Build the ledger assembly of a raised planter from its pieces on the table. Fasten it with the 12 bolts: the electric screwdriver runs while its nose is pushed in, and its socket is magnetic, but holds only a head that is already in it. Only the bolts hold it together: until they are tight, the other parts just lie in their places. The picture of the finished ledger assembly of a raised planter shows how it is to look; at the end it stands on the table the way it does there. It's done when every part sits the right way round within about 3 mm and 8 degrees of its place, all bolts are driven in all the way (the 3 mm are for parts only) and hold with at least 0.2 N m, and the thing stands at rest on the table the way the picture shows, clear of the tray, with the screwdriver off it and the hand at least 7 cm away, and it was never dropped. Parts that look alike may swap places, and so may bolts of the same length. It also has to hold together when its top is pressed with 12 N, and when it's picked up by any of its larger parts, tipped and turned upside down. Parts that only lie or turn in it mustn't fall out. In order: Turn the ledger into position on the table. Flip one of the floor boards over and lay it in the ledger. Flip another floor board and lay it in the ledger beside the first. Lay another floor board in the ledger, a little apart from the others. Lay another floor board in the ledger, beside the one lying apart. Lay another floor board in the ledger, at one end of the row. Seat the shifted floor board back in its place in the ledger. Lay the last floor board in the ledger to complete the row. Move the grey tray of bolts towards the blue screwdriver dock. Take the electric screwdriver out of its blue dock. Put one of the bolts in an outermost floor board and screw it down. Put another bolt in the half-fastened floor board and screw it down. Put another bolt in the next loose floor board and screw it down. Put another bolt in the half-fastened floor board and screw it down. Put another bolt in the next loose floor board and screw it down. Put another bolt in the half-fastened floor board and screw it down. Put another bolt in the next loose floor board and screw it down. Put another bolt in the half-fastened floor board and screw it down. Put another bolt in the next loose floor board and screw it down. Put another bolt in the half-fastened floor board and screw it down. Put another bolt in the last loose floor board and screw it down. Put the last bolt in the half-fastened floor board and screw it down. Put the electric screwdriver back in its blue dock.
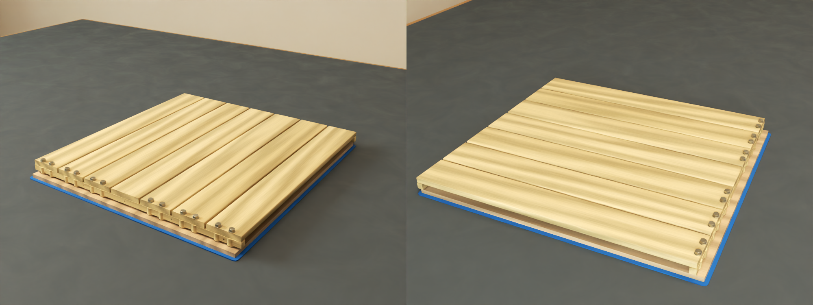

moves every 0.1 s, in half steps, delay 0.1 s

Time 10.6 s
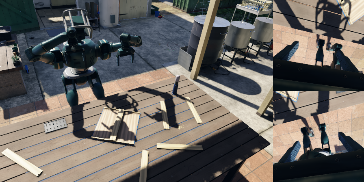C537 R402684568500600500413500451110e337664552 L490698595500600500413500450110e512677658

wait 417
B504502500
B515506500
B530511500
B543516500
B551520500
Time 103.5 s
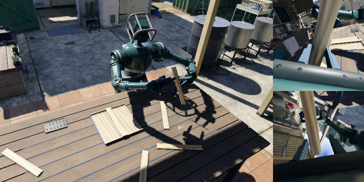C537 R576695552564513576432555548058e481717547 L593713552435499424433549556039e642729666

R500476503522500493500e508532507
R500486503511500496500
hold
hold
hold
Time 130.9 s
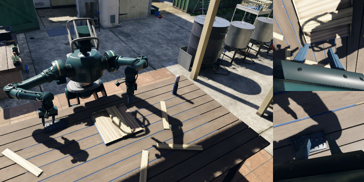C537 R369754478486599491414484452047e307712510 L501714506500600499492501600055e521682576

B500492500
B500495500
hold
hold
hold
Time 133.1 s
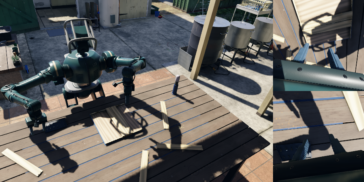C537 R359755459490599495424489436059e305712507 L498714504500600499492501600055e518682574

R465522409504472495500
R467524407504472495500
R467528410502474494500
R468530414502474494500
R471530424501476496500
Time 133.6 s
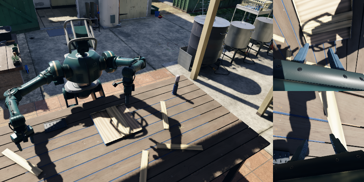C537 R350760435497600498441497419063e313715500 L498714504500600499492501600055e518682574

R476524439501482498505
R483518456500488497500
R491510471498492499500
R496504486
R501500496499498502500
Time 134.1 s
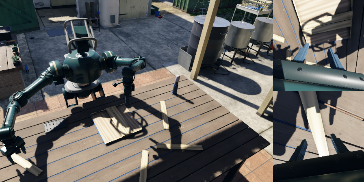C537 R344766421500600500454500411068e324717494 L498714504500600499492501600055e518682574

R500500500
hold
R500500500500500500503
hold
R500500500500500500494
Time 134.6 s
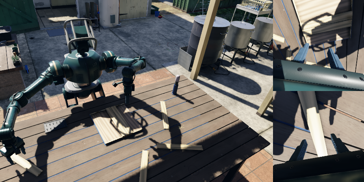C537 R344766421500600500455499411071e325717493 L498714504499600499492501600055e518682574

R500500500
hold
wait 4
R500504500
R500510500
R502520501
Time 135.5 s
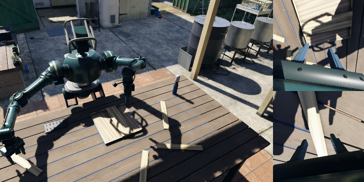C537 R344766421499600500455499411065e325717493 L498714504499600499492501600055e518682574

R502528504
R502530504500502500500
R500524503
R502514501
hold
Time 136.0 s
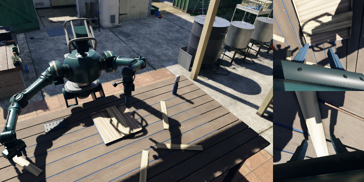C537 R344773421499600500454499411065e324719494 L498714504499600499492501600055e518682574

R500502500
hold
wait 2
R500504500
R500508500
R500510500
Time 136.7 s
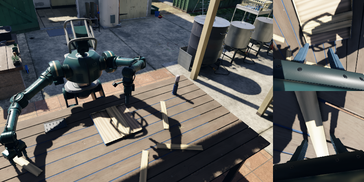C537 R344774422499600500454499411065e324720494 L498714504499600499492501600055e518682574

R500508500
R500508500
R500500500
hold
hold
hold
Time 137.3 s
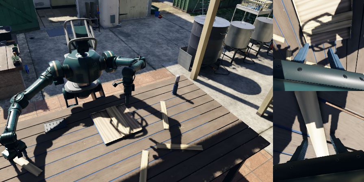C537 R344775422500600500454499411065e324720494 L498714504499600499492501600055e518682574

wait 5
R500500500500500500488
R500498500
R500496500500500500477
hold
hold
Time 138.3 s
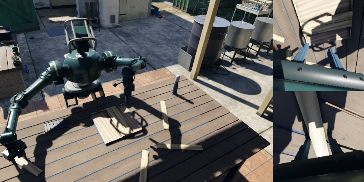C537 R344774422500600500454499411041e324720494 L498714504499600499492501600055e518682574

hold
R500500500500500500487
hold
hold
hold
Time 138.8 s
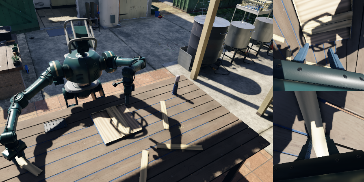C537 R344774422500600500454499411039e324720494 L498714504499600499492501600055e518682574

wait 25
R500498500 L498500499499498502500
R500494500 L496498499500492506500
R500486500 L490496499501484511500
R498472499 L483494498500474518500
R502458501500498497500 L477492499500464527500
R510444506501496496500 L473490498502454534500
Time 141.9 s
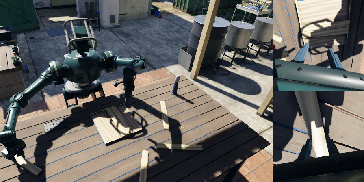C537 R344770422500600500454500411039e324719494 L495714504490599498478499597055e518682574

R523438510502490491500 L469488497506448539500
R541436517500484484500 L466488497509448542500e512514510
R557440526501476477500 L466488494513448543504
R573446535501470472500 L467486495516450543500
R585450539499466467500 L467486495519452543500
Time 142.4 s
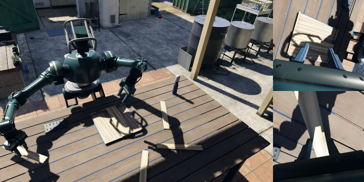C537 R354755426513599501467505406039e322716494 L487710503457590493440477577058e521686576

R590450543496464465500e488498508 L467486495523454544500
R590452543496464462500 L467486495527456545500
R590454543493464462500 L469486497529458546500
R591458545493464462500 L469488497532460546500
R591456545489466461500e493508505 L469486497534464546503
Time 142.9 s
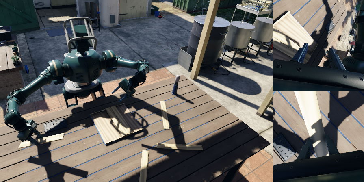C537 R379741438545589506505505400039e320717496 L478707502426566488435433536059e526694579

R592458543487468460500 L469486497537468546500
R592460543484468460500 L471486496540472545496e506552502
R595460543483468459500 L471486496542474547500e503568497
R592462543479470458500e503522500 L471490496543476548500e498580496
R591462545477474459500 L471488496544480547500e494582495
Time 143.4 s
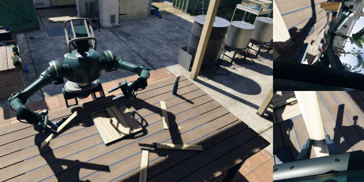C537 R403731450571569511531483407039e320722497 L470704501408536485465407492058e527709580

R590460543476476458500 L473484498544486547500e488578492
R591466545474478456500 L476492497543490545500e484580494
R592468543473478455500 L480494496540492540500e481574494
R591466545471482457500 L483490498532494533500e481560497
R593468546469484457500 L487494499522498524500
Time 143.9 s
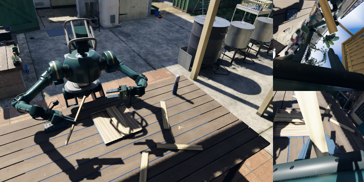C537 R425722460589544514536452420039e323727497 L465701500402508483500409458058e524724578

R591472547467486456500 L493498499514500515500e490526499
R593474549467488456500
R587478546469492457500
R577480540472494462500
R559486530478498470500e543540508
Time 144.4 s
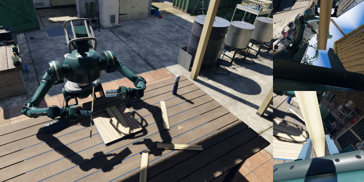C537 R450715473598510516517419444039e338743497 L463700500401500483508414450058e522730578

R540490521484498478500
R525494514491500486500
R512496505495500493500
R503500503
hold
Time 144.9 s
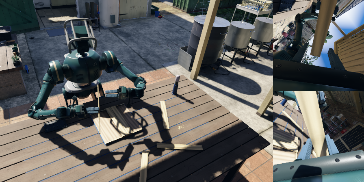C537 R456713476599500516508413451039e343748498 L463700500401501483508413451058e522730578

hold
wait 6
L494500500
L489500501
L477498502
L465496504500498500500
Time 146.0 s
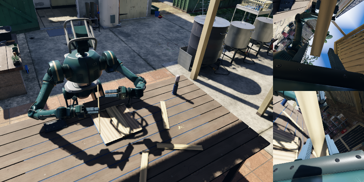C537 R456714476599500516508413451039e343748498 L462700500401501483508413451058e522730578

L458496503
L460498503
L469498499499500502495
L477498499
L487500497
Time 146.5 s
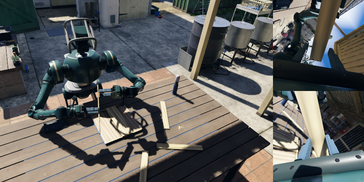C537 R456714476599500516508413451039e343748498 L453699501402500483508413451057e520732577

L493500499
hold
hold
L500500500500500500486
hold
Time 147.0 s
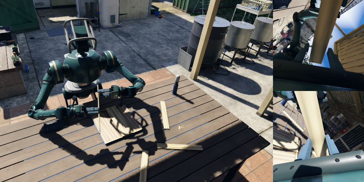C537 R456714476599500516508413451039e343748498 L451699500402500483509413451053e520732576

hold
hold
L500500500500500500490
L500500500500500500490
L500500500500500500490
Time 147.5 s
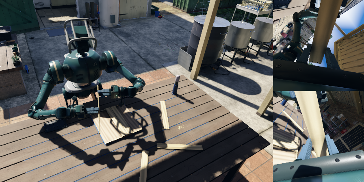C537 R456714476599500516508413451039e343748498 L451699500402500483509413451039e520732576

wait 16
R500500500500500500514
hold
R500500500500500500510
R498500499
R494500500
R486500498 L502500501501500498500
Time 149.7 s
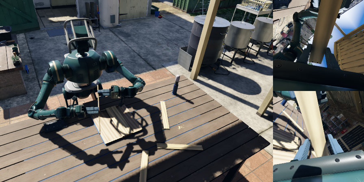C537 R456714476599500516508413451052e343748498 L451699500402500483509413451039e520732576

R474500496 L503506505500500494500
R461500493500500500505 L508516512499500486500
R454500492 L516532522500500476500
R451500492500500500496 L527550536500498463500
R460500494e468496509 L534564546501498453500
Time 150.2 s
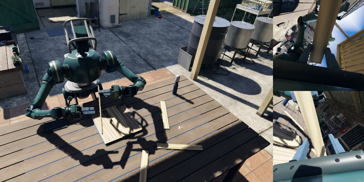C537 R448714475599500516508413451057e337748500 L453703503402510482500413451039e522730578

R471500496 L539576553502500446500
R481500497 L545584555501502440500
R491500498 L546586556501502440500e530462550
L548586555502502443500
L545588555503502444500
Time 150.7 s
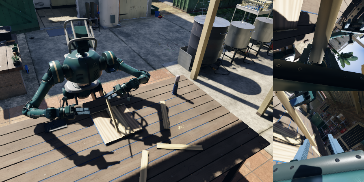C537 R441714474599500516508413451053e331748502 L463722516417554482461423450039e531722591

L543588554503504444500
L545588552505504446500
L546586551505504449500
L546584551505504451500
L543582548505504454500
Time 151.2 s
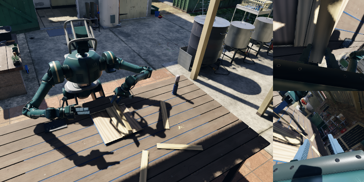C537 R441714474599500516508413451053e332748502 L476747531456589486426455450039e535718603

L537572540504504459500
L531560532505504464500
L520540523503502476500
L514526515502500486500
L508512507e500494503
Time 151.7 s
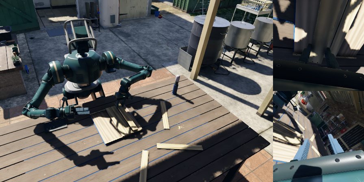C537 R441714474599500516508413451053e332748502 L484763540484598490415482451039e536719606

L502504501
hold
hold
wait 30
L500504503
L500510506
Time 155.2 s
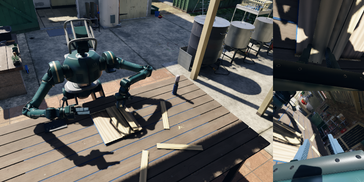C537 R441714474599500516508413451053e332748502 L484764540485598491415483451039e536718606

L501516508501502498500
L499518507
L499514507
L500510506
L500506503
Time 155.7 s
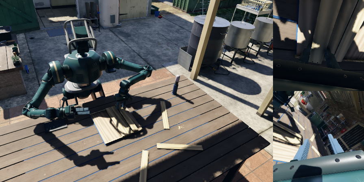C537 R441714474599500516508413451053e332748502 L484768542486599492414484451039e536720608

hold
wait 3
L500500500
L500504500
L501508498
L501508498
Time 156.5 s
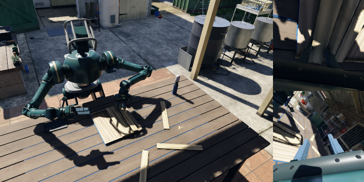C537 R441714474599500516508413451053e332748502 L484769543486599491414483451039e536720608

L500508500
L500508500
L500500500
hold
hold
